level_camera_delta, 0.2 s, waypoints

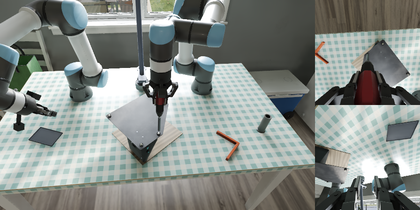R -450 586 597, 23 82 53, -91 -1 41, 29. L 14 515 598, 0 100 1, -100 0 -4, 33. Camera 1638, 1 67 74, 100 -1 0

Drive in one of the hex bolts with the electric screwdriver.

R500500500501500500500 L501504504501499499467
